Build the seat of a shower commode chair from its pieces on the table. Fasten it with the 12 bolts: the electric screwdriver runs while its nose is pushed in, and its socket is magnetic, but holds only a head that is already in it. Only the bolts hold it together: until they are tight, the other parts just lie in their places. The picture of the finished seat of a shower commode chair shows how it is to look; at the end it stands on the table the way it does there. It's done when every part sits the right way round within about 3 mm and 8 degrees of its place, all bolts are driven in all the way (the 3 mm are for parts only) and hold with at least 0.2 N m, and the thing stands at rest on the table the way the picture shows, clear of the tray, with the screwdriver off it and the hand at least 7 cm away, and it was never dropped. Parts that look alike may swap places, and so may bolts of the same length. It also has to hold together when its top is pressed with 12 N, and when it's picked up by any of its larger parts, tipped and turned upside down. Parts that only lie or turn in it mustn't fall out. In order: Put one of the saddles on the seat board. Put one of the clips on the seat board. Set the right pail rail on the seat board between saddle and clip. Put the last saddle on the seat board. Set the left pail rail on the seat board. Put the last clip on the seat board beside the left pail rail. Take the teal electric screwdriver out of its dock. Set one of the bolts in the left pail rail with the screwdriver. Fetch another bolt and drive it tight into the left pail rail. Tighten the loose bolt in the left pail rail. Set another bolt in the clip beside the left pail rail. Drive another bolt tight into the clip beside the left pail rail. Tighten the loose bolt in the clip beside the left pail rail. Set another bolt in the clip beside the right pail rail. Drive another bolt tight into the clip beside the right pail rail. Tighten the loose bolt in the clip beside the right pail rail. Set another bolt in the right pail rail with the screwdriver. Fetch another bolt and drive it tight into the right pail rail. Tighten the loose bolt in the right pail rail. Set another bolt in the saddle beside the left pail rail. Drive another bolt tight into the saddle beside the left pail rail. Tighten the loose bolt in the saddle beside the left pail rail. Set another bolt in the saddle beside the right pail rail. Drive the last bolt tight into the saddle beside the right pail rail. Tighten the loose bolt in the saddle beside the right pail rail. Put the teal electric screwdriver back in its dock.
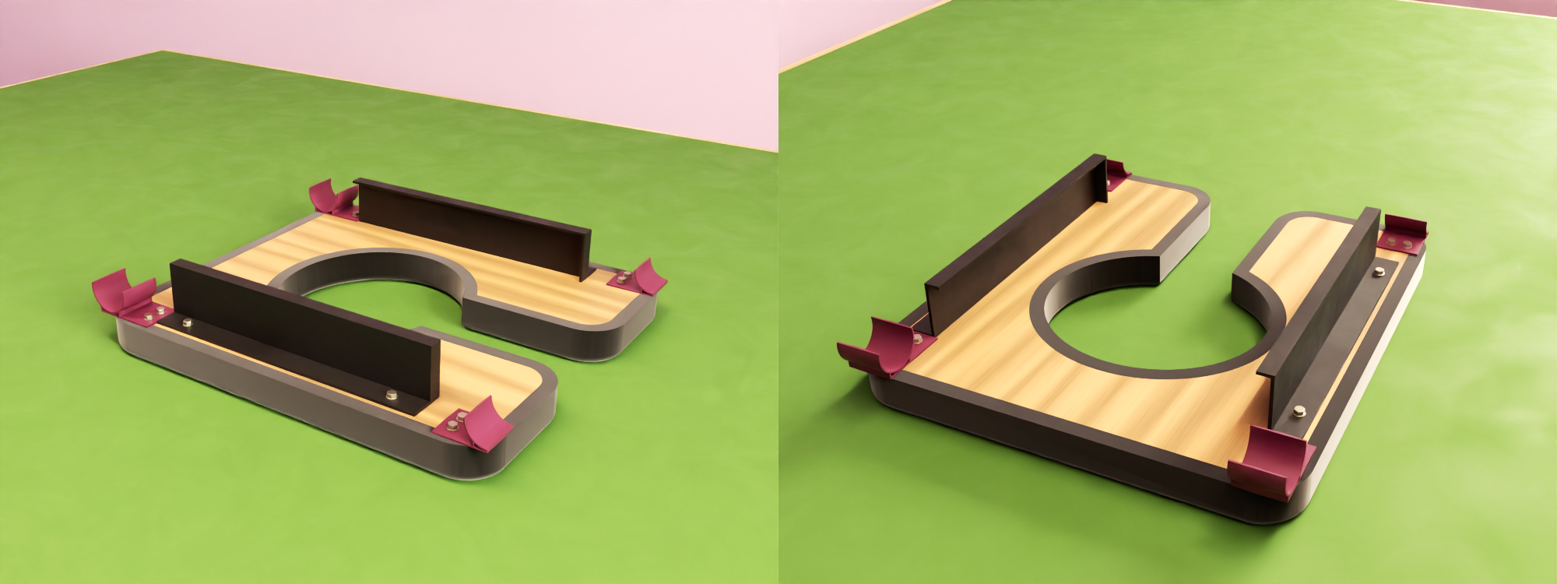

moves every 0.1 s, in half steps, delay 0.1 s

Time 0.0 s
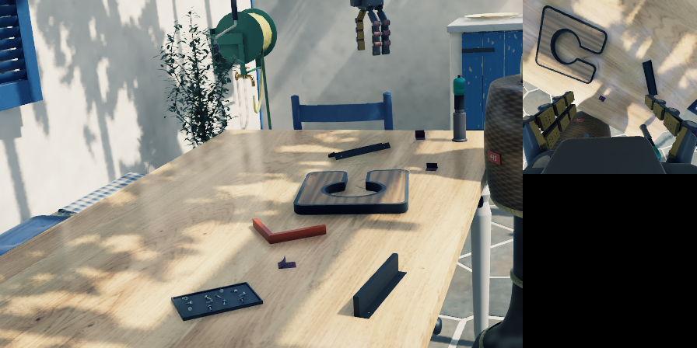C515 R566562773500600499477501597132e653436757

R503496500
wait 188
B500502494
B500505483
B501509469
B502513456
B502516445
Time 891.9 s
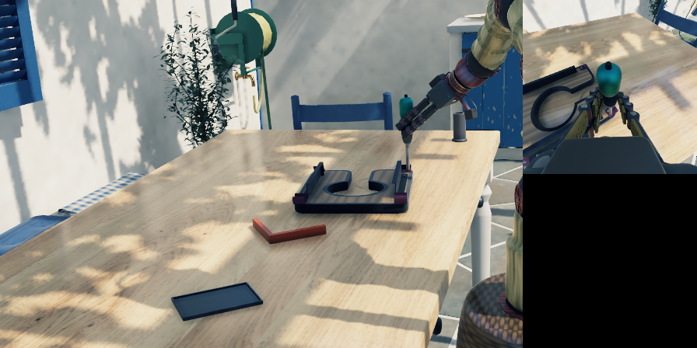C515 R586608742445564553569499573030e617525607

hold
hold
R498500496
hold
R500498494
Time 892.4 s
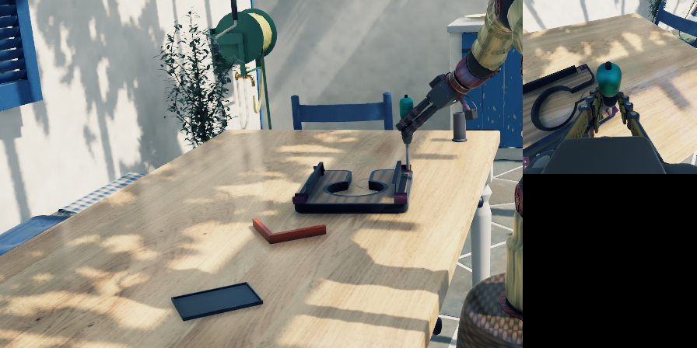C515 R586608741445564553569499573030e617525607

R503498494
R504500496
R504498498
hold
R503498500
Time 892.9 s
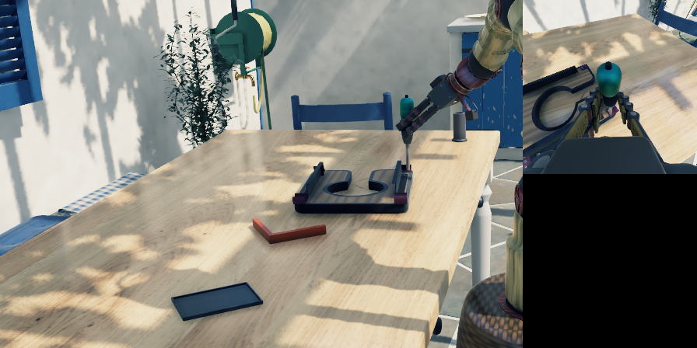C515 R586608741444564553569500573030e617525607

R501498499
hold
R500498497
hold
R501498496
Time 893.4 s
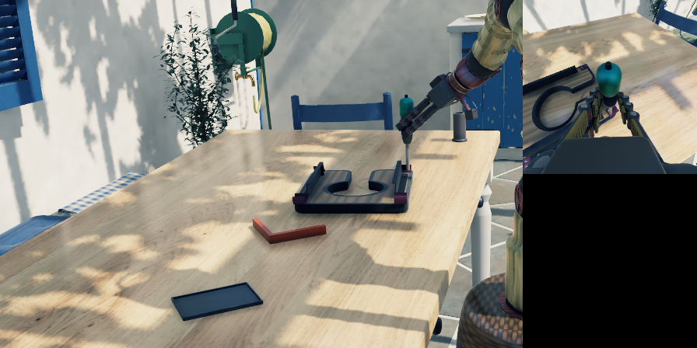C515 R586608741444564553569500573030e617525607

hold
hold
hold
hold
hold
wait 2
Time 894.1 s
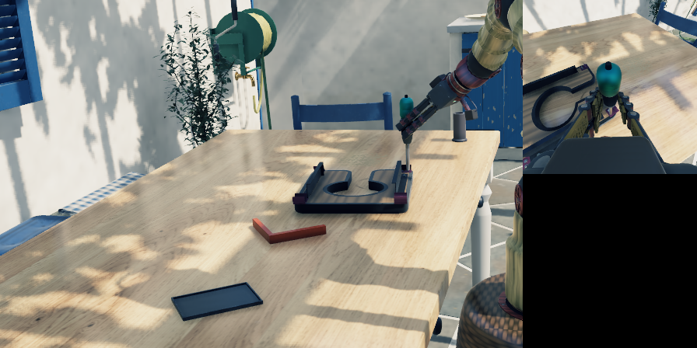C515 R586608741444564553569499573030e617525607

hold
hold
hold
hold
R500500497
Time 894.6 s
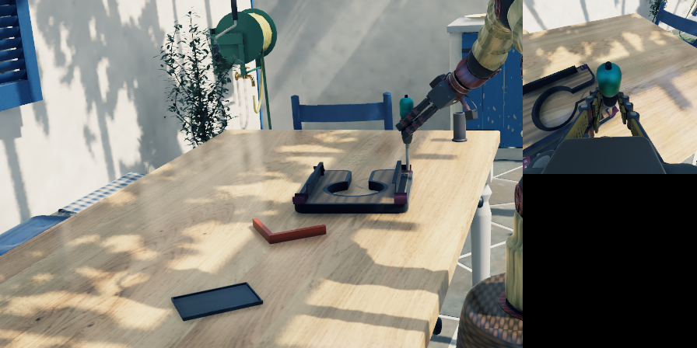C515 R586608741444564553569499573030e617525607

R500502497
R500504497
R500506497
R500506497
R500506497
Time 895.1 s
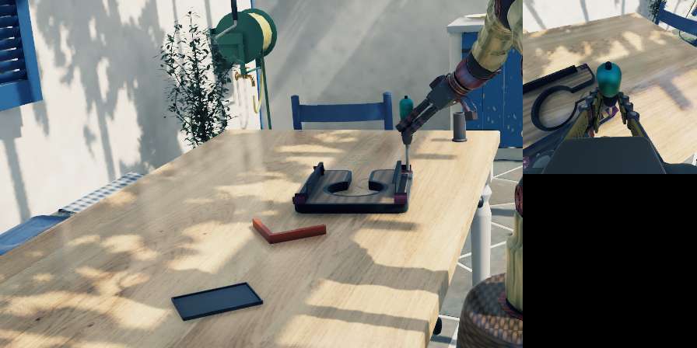C515 R586608741444564553569499573030e617525607

hold
hold
hold
hold
hold
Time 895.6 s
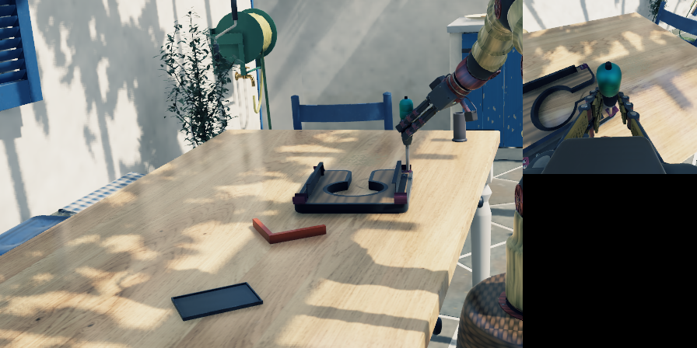C515 R586609741444564553569499573030e617526607

R501502496
hold
R501498499
R501494499
R500494497
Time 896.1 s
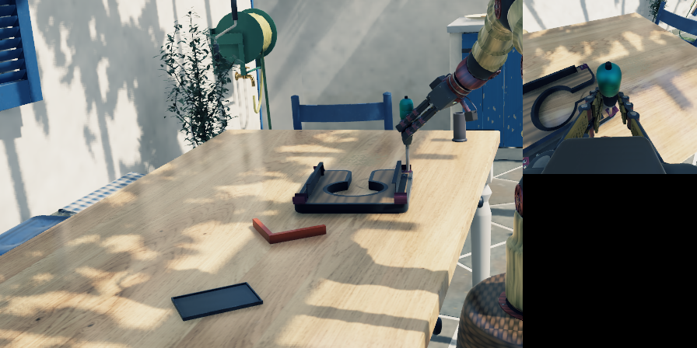C515 R586608741444564553568499573030e617525607

R500498497500502500500
hold
hold
hold
hold
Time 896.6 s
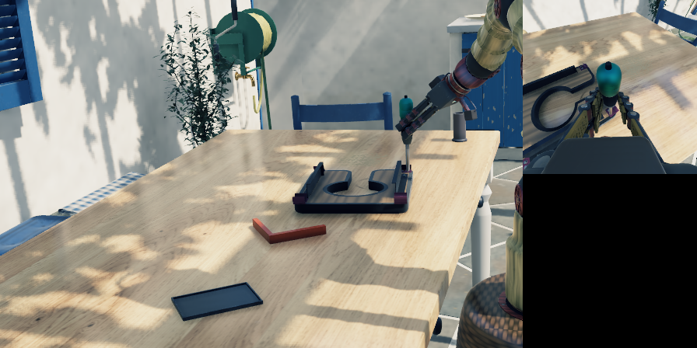C515 R586608741445564553569499572030e617525607

hold
R501502496
R501504496
R501506496
R500506497
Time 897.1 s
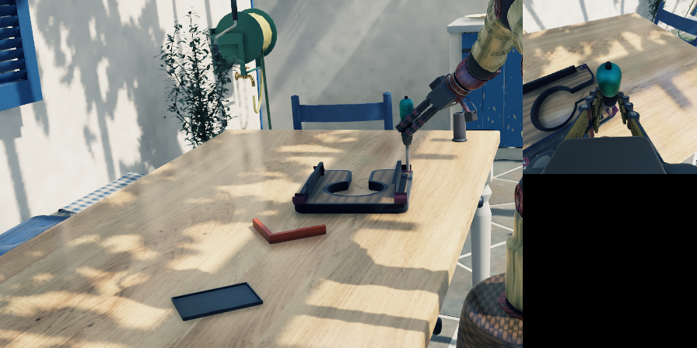C515 R586609741445564554569499572030e617525607

R500506497
R500506497
hold
R498508496
hold
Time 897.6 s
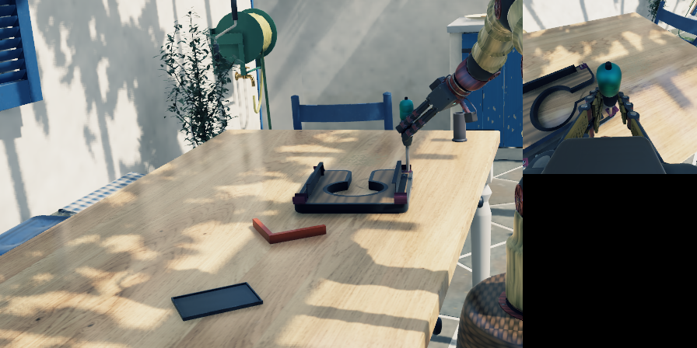C515 R586609741445564554569499572030e617526607

hold
R500508497
hold
hold
hold
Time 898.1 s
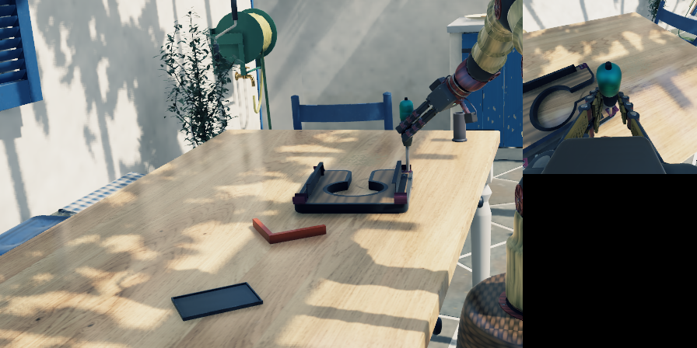C515 R586610741445564554569499572030e617526607

hold
hold
hold
hold
hold
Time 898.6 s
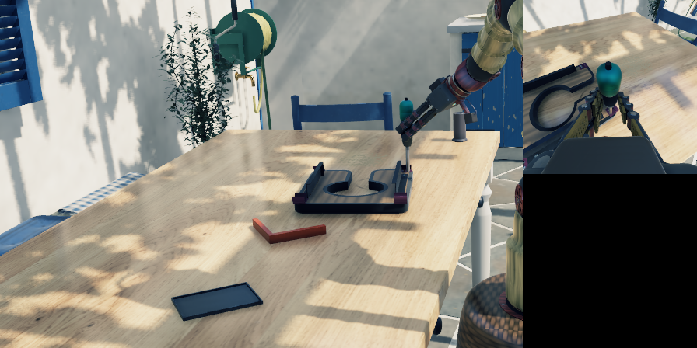C515 R586610741445564554569499572030e617526607

hold
hold
hold
hold
hold
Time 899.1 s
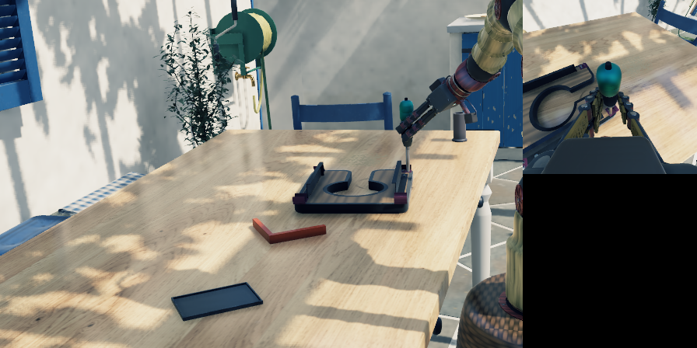C515 R586610741445564554569499572030e617526607

hold
hold
hold
hold
hold
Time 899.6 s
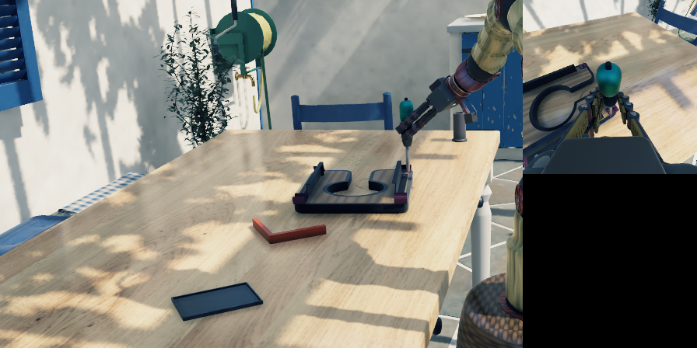C515 R586610741445564554569499572030e617526607

hold
hold
hold
R500502497
R500498497
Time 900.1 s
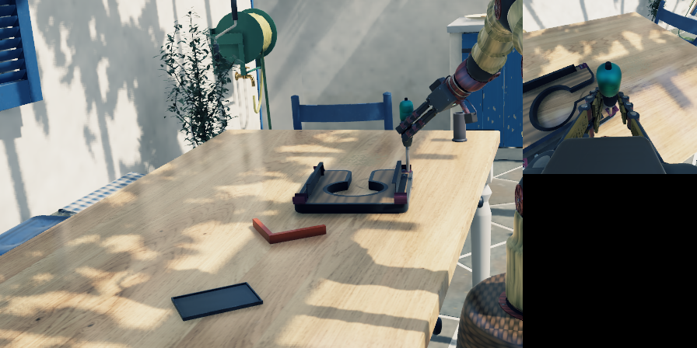C515 R586610741445564554569499572030e617526607

R503496497500500503500
R510496495500500508500
R517498494503498517500
R522502494505498524500
R529504492505500527500
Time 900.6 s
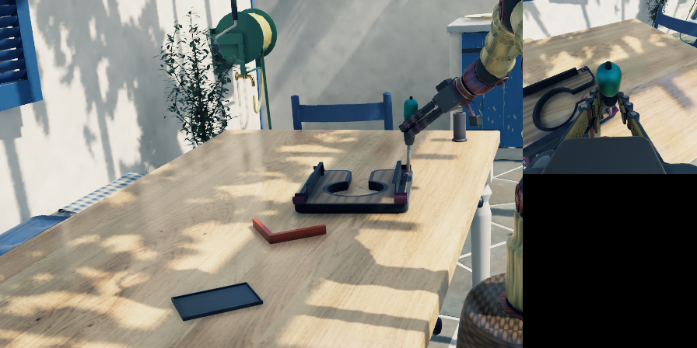C515 R589609741439557554568504573030e619527607

R529506492504502528500
R529508489505502527500
R529506489505500527500
R528504491504500523500
R520498494500500514500
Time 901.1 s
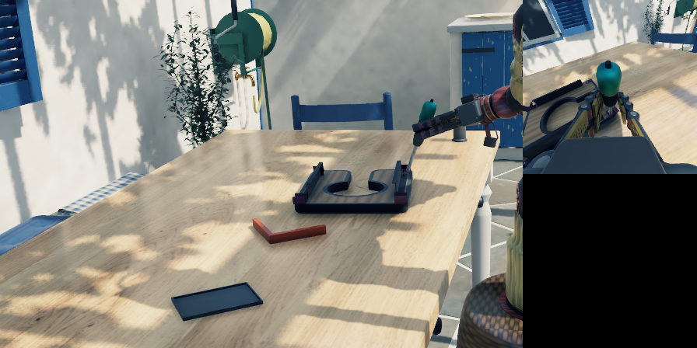C515 R596611739426534558566518573030e625535609

R511492494500500506500
R507486496
R504484496
hold
hold
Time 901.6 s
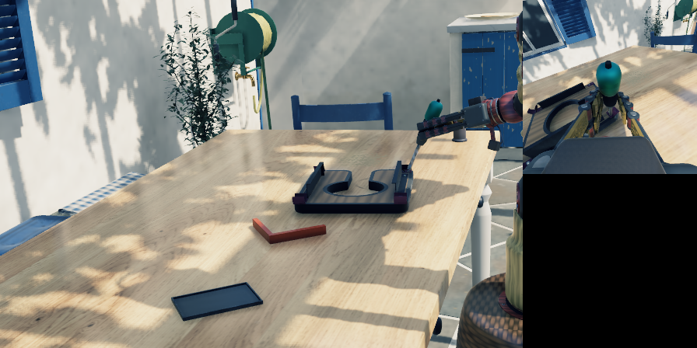C515 R598610739425531558565521573030e627537610

hold
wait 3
R497494500500498497500
R492492500498498490500
R486490500498500485500
R482488499498500482500
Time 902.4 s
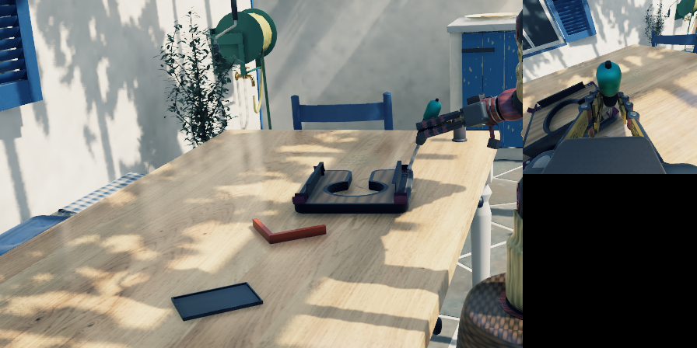C515 R597610739425533557565519574030e627536610

R480486501496498480500
R482486502495498479500
R480488504495498479500
R482486502496498480500
R480484501496498480500
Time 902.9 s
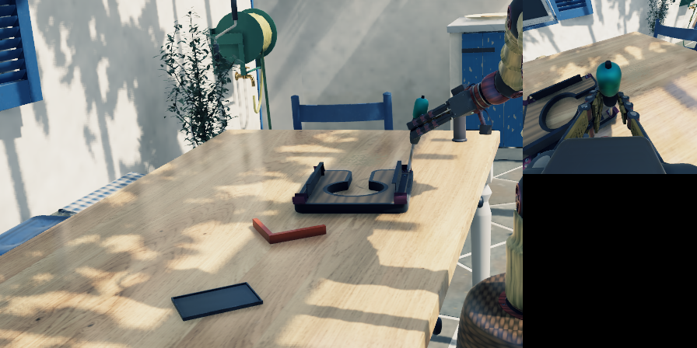C515 R592609740432549555567510574030e622531608

R482486502496498480500
R480486501496498480500
R482490502497500483500
R482490502497500489500
R485492502
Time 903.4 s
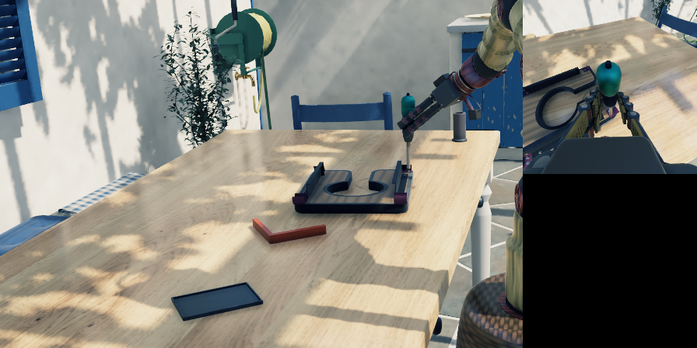C515 R586607741441562552566501575030e618526607

R490494502501500499500
R494496500
R497494497
hold
hold
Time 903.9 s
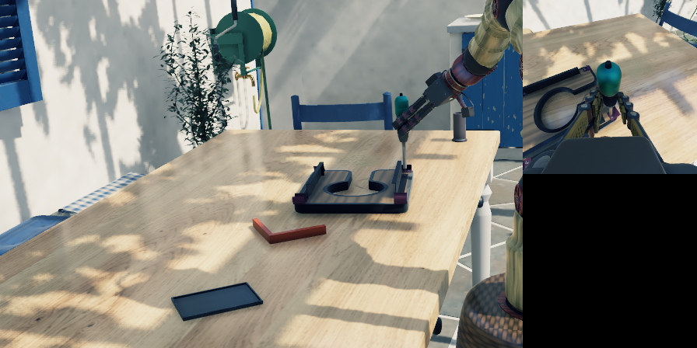C515 R583607742443564551566499575030e616525608

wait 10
R503496497501500501500
R503498497502500504500
R503500497
R501500496
R501502496
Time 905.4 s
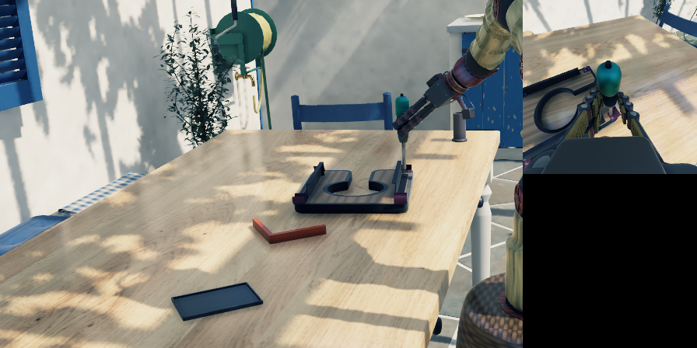C515 R584607742442563552566500575030e617526608

R501502496
R501504496
R500506497500500500500
R500508497
R500510497
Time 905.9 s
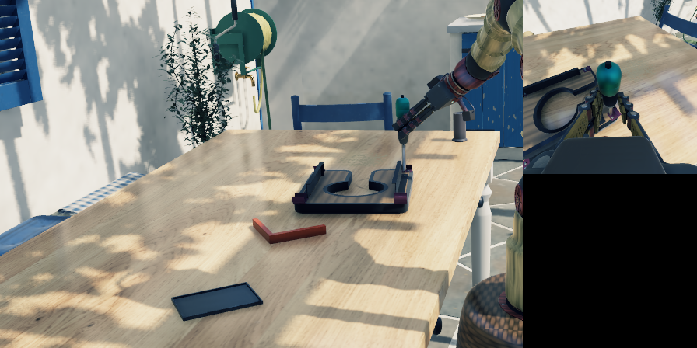C515 R584608742442562552566500575030e617526608

hold
R500510497
R500508497
hold
R500508497
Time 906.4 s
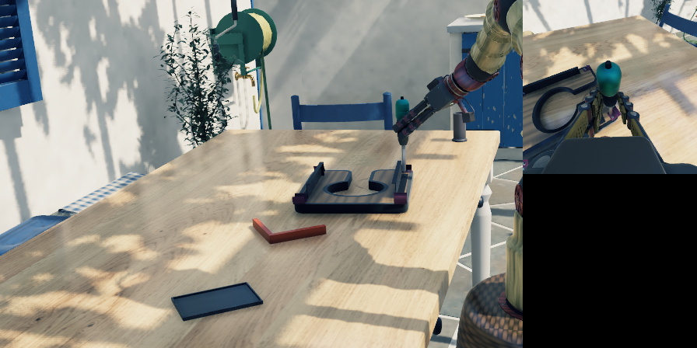C515 R584609742442562552566500575030e617527608

R500510497
hold
hold
R501508496
hold
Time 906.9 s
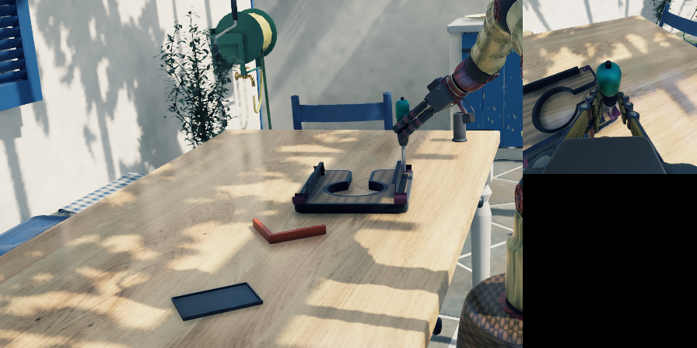C515 R584609742442562552566500575030e617527609

hold
R500508497
hold
hold
hold
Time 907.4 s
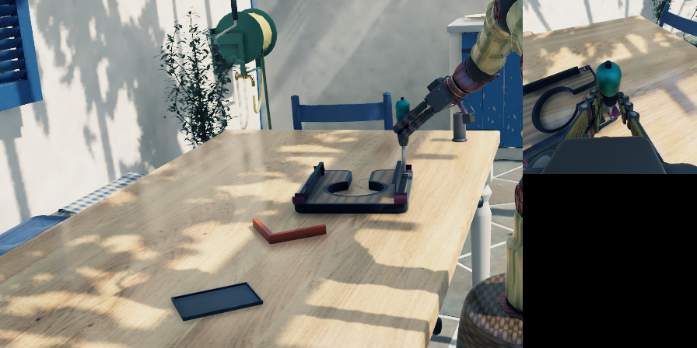C515 R584609742442562552566500575030e617527609

hold
hold
hold
hold
hold
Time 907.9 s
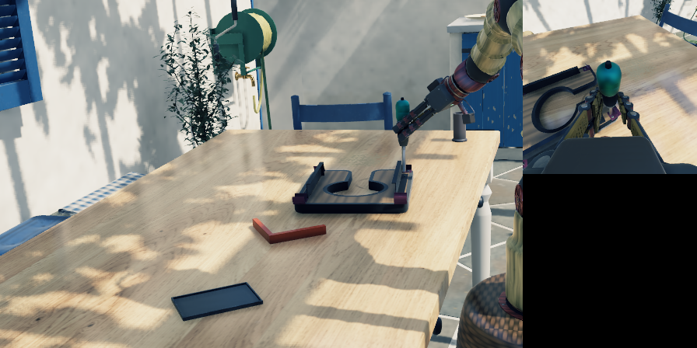C515 R584609742441562552566500575030e617527609

hold
hold
hold
hold
hold
